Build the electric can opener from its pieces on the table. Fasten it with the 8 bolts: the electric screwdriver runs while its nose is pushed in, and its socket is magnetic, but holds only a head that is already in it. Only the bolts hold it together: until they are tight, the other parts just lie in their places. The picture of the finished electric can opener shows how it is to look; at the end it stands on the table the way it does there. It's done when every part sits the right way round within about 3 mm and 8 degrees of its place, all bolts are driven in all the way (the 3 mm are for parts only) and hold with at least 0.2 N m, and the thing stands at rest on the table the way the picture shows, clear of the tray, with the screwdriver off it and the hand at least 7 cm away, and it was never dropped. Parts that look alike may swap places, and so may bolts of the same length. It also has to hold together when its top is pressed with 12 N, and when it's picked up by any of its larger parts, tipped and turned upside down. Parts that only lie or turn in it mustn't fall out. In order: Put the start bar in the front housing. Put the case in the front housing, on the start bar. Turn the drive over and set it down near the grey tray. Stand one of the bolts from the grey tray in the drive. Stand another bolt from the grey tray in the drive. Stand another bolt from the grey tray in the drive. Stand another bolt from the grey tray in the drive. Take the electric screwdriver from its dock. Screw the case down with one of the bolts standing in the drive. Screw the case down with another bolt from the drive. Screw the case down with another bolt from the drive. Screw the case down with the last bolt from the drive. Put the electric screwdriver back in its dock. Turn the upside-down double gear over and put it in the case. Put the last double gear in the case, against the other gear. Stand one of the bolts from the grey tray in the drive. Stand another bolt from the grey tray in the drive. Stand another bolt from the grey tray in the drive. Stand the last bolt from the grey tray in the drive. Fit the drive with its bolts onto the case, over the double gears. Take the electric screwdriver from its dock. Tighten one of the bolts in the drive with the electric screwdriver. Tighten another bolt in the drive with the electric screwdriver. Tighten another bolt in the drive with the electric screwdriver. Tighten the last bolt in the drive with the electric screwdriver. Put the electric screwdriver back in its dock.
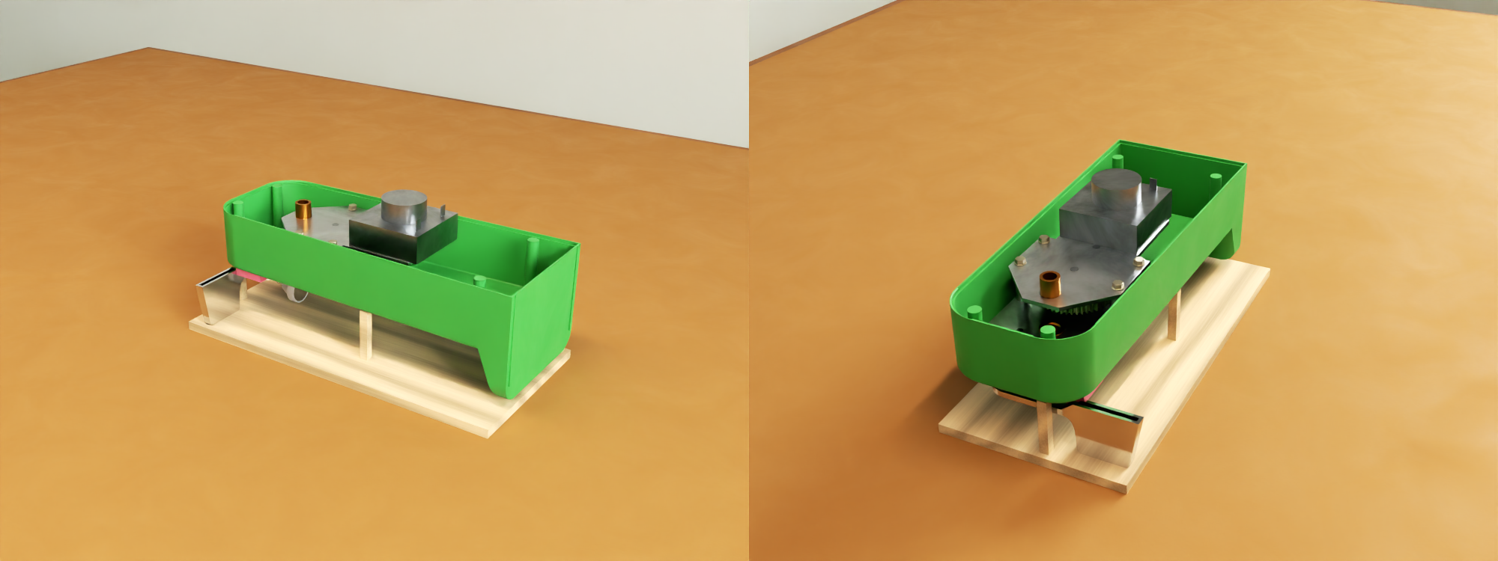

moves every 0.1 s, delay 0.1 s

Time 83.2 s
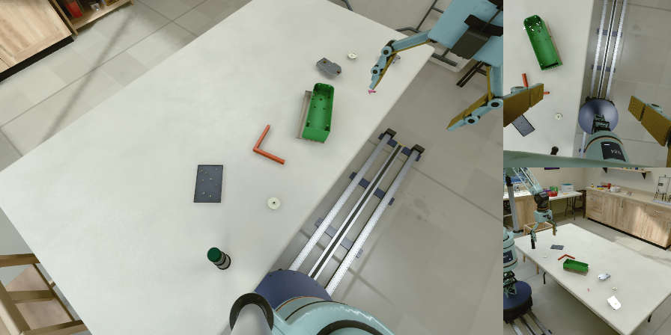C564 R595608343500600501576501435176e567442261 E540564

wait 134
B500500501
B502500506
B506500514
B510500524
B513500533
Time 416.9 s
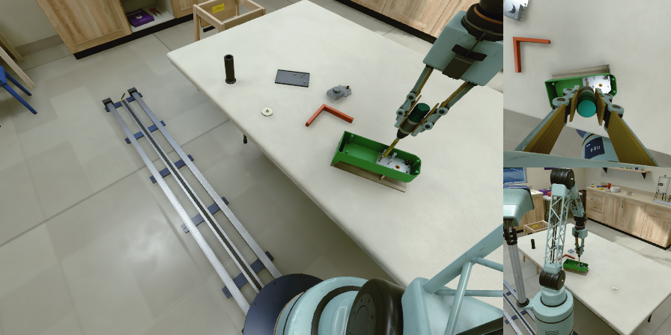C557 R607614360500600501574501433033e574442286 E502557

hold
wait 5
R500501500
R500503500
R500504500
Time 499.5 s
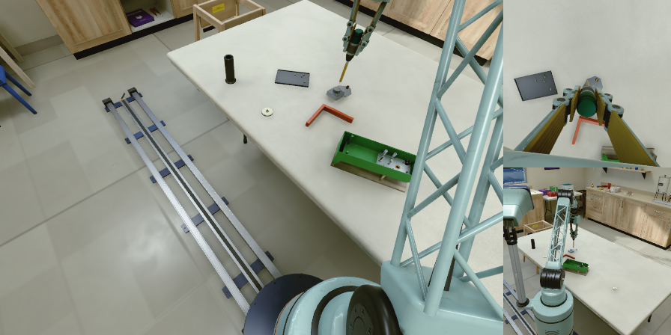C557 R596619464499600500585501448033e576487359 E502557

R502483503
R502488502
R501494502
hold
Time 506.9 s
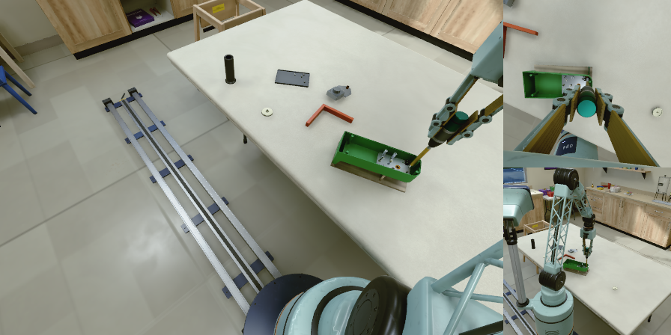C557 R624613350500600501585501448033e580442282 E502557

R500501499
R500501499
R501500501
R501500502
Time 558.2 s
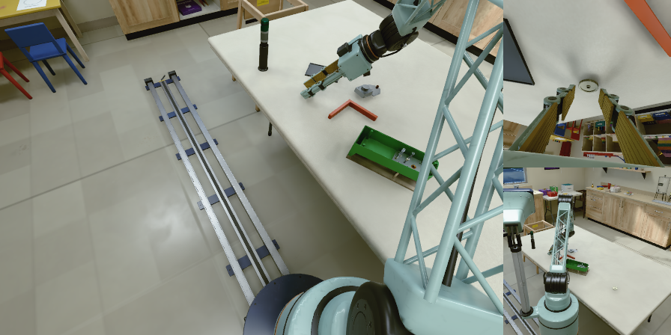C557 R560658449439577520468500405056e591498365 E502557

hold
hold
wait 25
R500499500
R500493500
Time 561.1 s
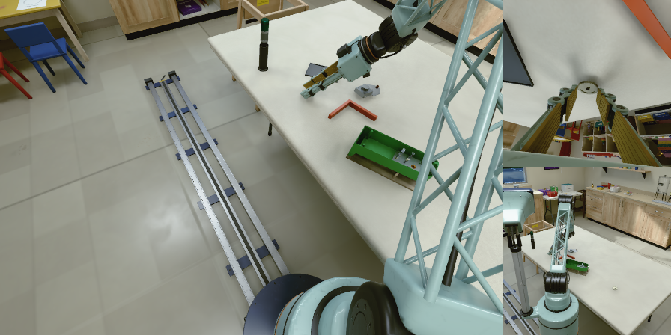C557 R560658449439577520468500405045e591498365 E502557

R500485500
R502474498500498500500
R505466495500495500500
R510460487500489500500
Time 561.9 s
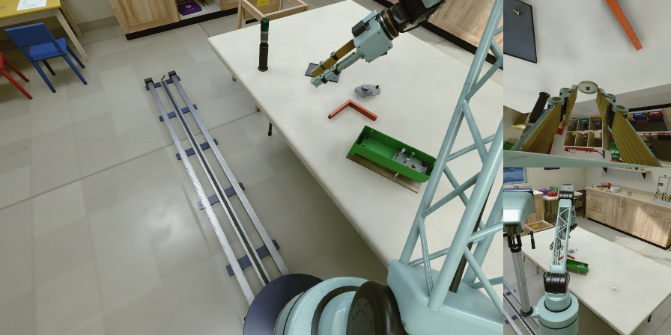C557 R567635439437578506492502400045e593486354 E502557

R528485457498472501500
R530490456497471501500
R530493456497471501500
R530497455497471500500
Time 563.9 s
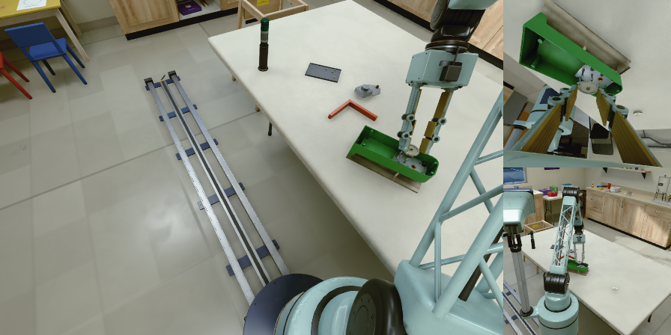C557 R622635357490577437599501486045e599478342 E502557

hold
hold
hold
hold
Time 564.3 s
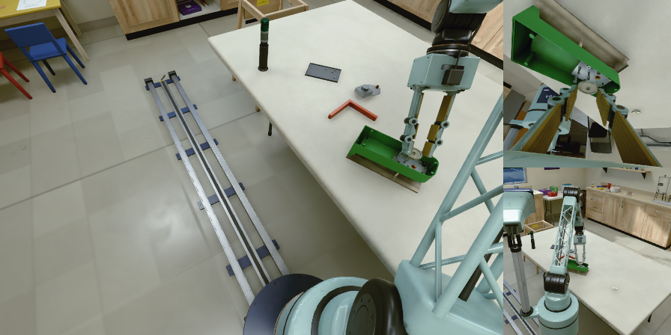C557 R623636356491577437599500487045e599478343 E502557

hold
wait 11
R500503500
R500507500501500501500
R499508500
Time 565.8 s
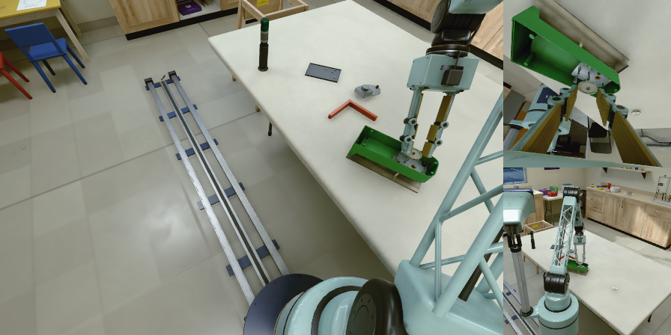C557 R623637356491577437599501487045e600479343 E502557

R499506500
hold
hold
hold
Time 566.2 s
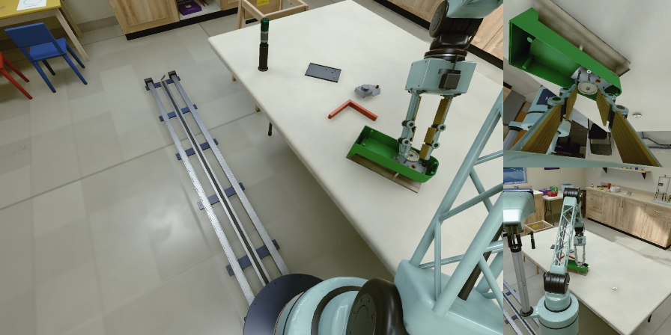C557 R623639356491577437599501487045e600480344 E502557

hold
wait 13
R500502500
R500504500
hold
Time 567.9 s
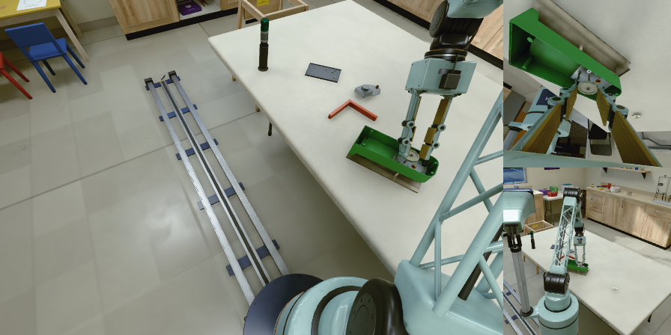C557 R623639356491577437599501487045e600480344 E502557

R500502500
R500501501
R501502501
R500501500
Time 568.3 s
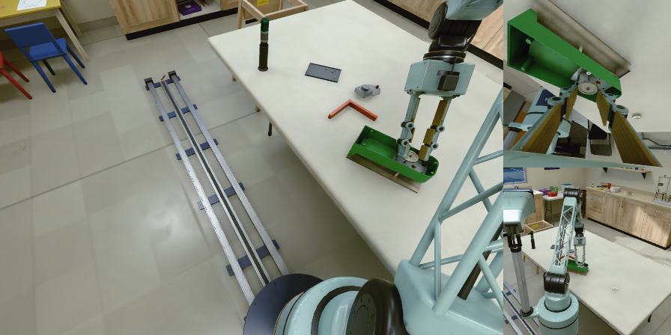C557 R623640356491577437599501487045e601480345 E502557

hold
hold
R501501499
R500501500
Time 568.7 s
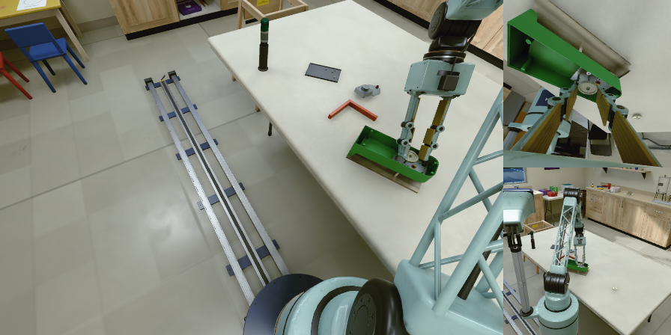C557 R623640356491577437599501487045e601480345 E502557

R500501501
hold
R500501499
R500501499
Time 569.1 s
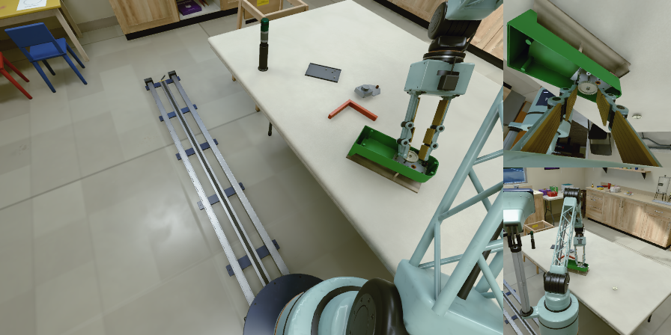C557 R623640356491577437599501487045e601480345 E502557

R501502500
hold
R501503500
hold
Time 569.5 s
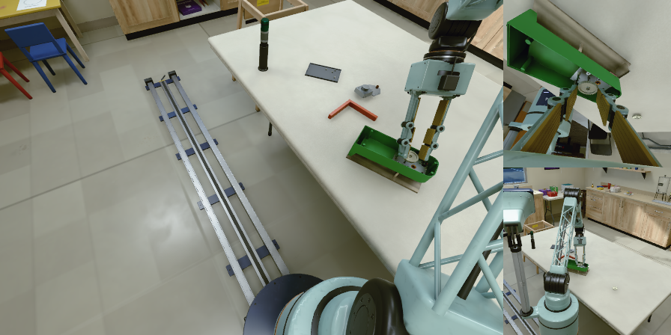C557 R623640356490577437599502487045e601481345 E502557

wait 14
R500502500
R500499500
R500498500
hold
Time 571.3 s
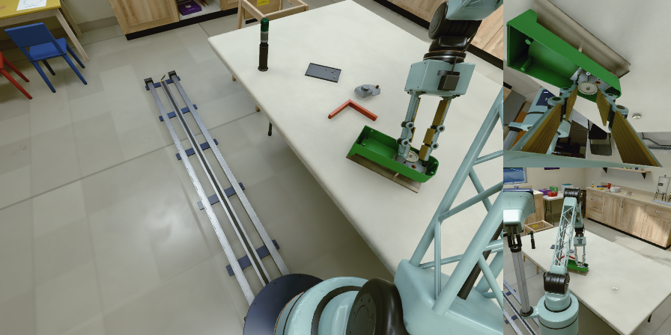C557 R623640356491577437599501487045e601480344 E502557

hold
hold
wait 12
R500501499
hold
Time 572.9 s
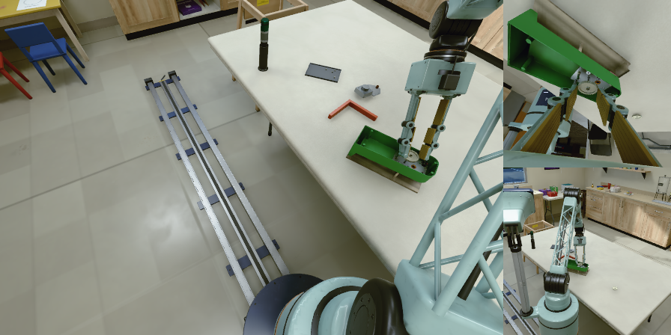C557 R623640356491577437599501487045e601480344 E502557

R499501501
R499501501
R499501499
hold
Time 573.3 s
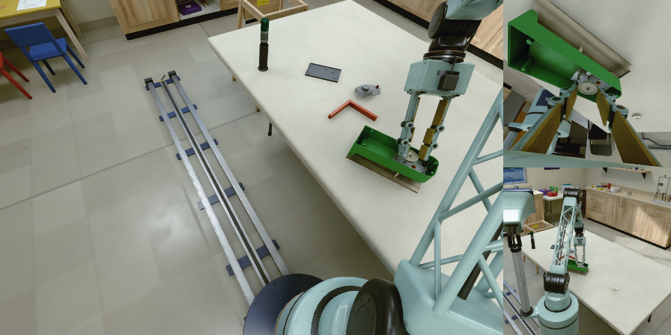C557 R623640356491577437599501487045e600480345 E502557

R501500500
hold
R500501501
R498501499
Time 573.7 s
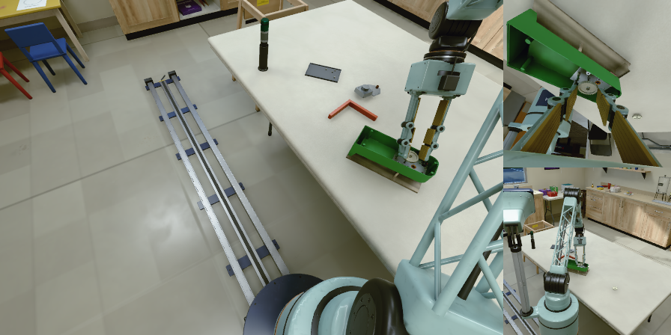C557 R623640356490577437599501487045e601480345 E502557

R499501499
R501501499
R500501501
hold
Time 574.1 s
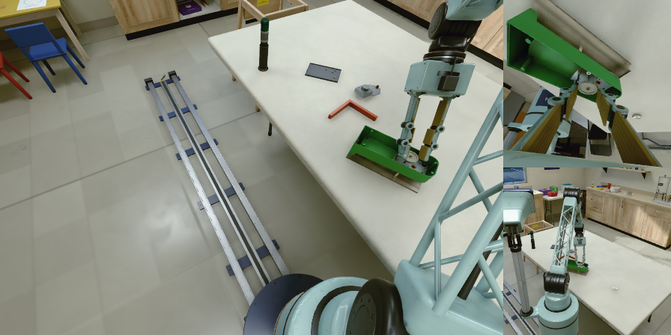C557 R623640356490577437599502486045e601480345 E502557

R499501501
R500502500
R500502500500500500500
hold
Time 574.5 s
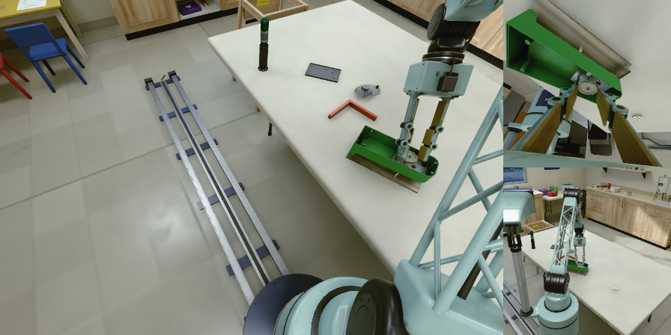C557 R623641356491577437599501487045e601481345 E502557

hold
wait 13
R500501500499500499500
R500502500498501498500
hold
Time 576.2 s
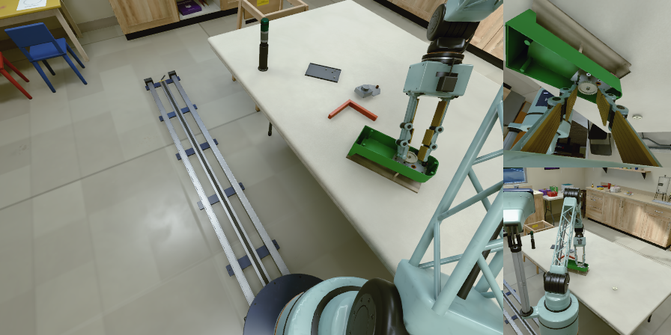C557 R623641356491577437599500486045e600482346 E502557

R500501500
R500501500
R501502500
hold
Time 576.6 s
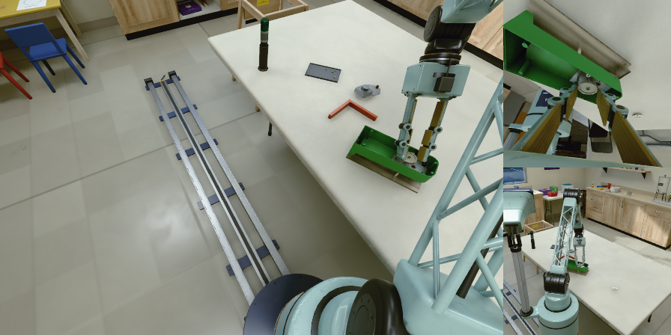C557 R623642356492576436599499486045e601482347 E502557

R501502500
hold
R500502500
hold
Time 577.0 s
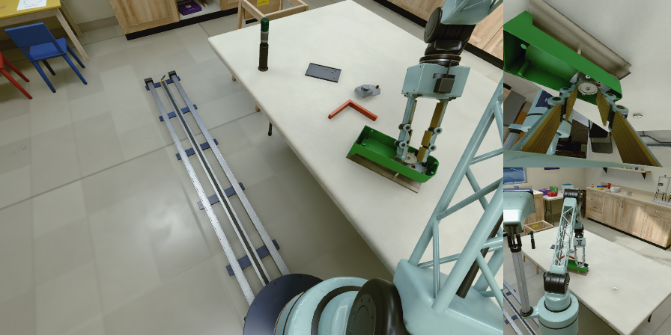C557 R623642356491576436599499486045e601483347 E502557

hold
hold
hold
hold
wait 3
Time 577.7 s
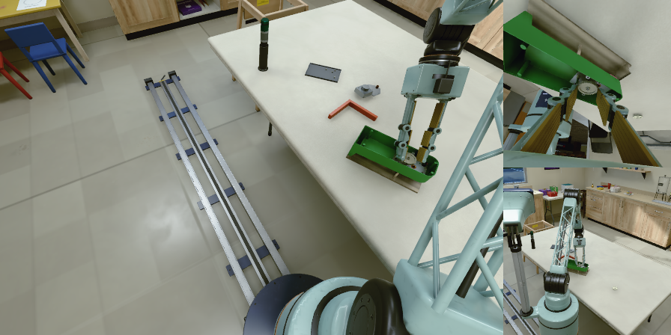C557 R623643356491576436599499486045e601483347 E502557

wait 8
R501501500501500501500
R501503500503500503500
R501503499
R501503500
R500502500
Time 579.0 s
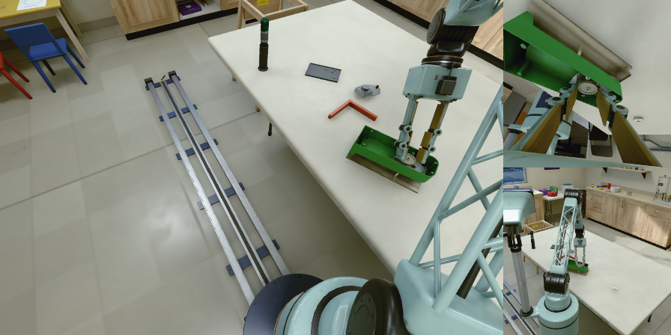C557 R623644356489577438599503486045e602482346 E502557

hold
hold
hold
hold
hold
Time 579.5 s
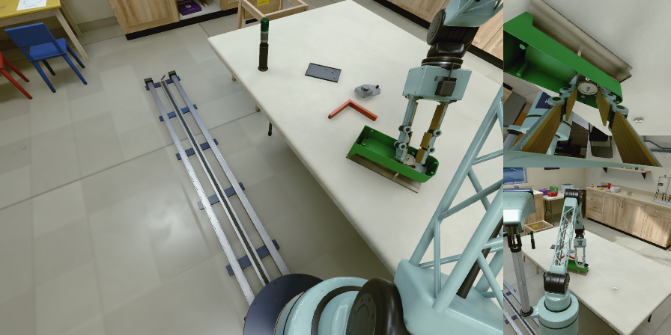C557 R623644356489578438599502486045e602482346 E502557

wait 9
R500500500500500500514
R500500500500500500506
hold
hold
hold
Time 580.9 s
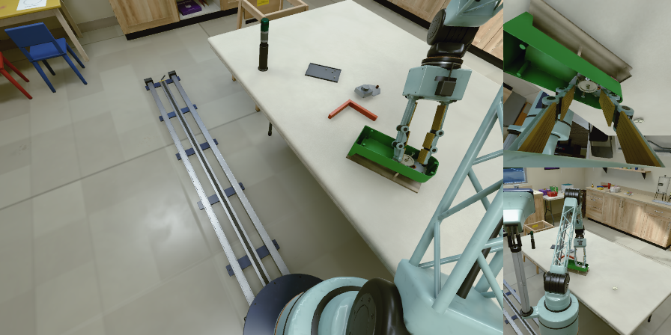C557 R623644356489578438599502486051e602482346 E502557

hold
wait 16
R500498500
R500495500500500498474
R500495500500497498500
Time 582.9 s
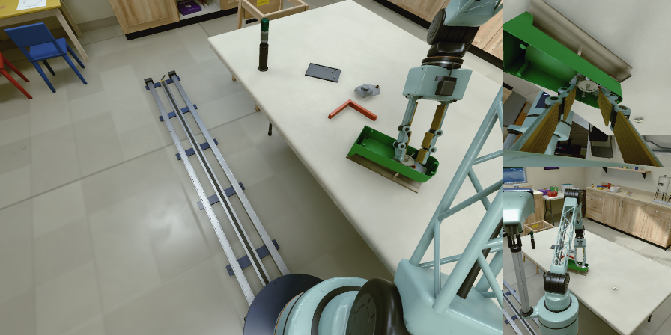C557 R623643356490578438599501486051e601482346 E502557

R499497500500493499500
R499500500500491499500
R500501500499490499500
R500502500500493500500
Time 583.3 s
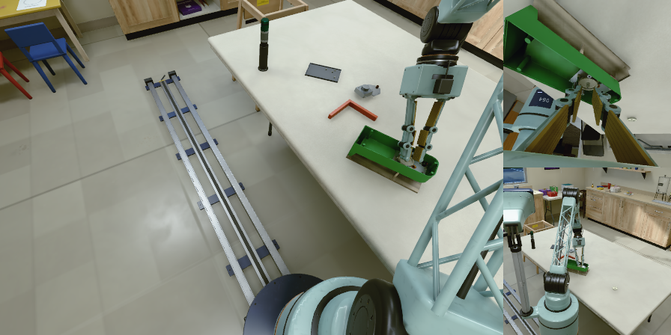C557 R623643356498578437600500497025e597480346 E502557

R500504501500496500500
R500503500
R500503500
R501501499
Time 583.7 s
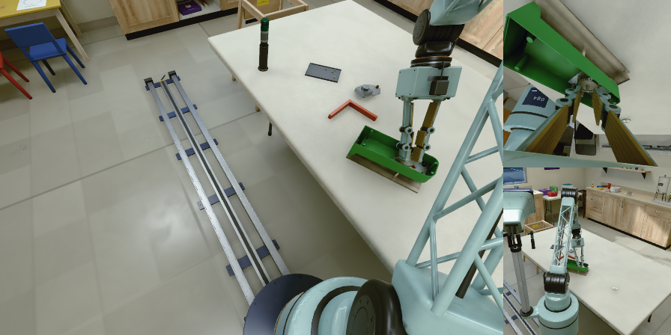C557 R623644356500578437600500500025e596481347 E502557

R502501499
R502501498
hold
R501500498
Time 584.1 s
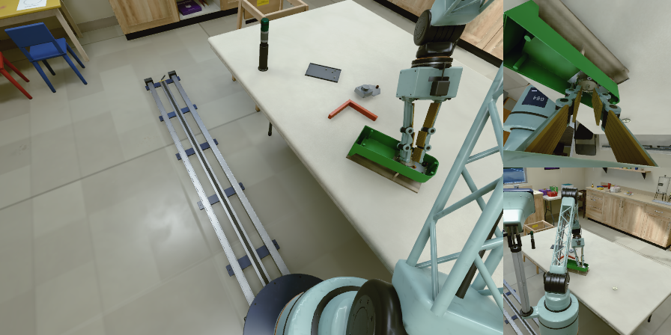C557 R623644355500578437600500500025e597481347 E502557

hold
hold
R500498500
R500495501
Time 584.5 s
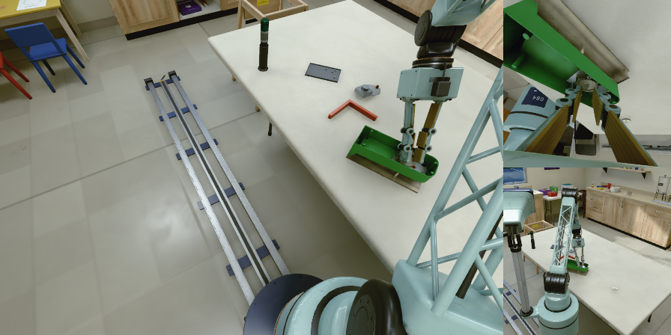C557 R623644355500578437600500500025e597481347 E502557

R499493501500500500512
R499492501
R499491500500500500531
R500491501
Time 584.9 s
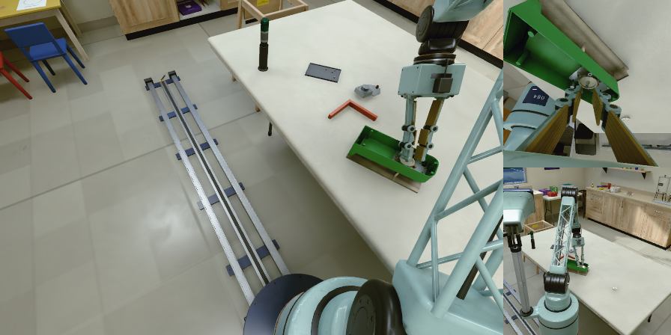C557 R623640355500578437600500500040e596479345 E502557

R500492501
R500495501
hold
hold
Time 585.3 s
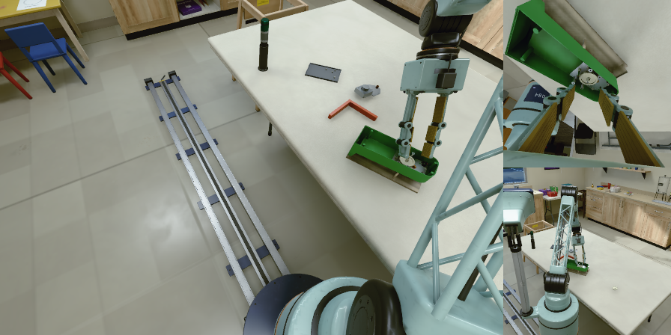C557 R623638356500578437600500500056e595477344 E502557

hold
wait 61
R500498500
R500493499
R503489494
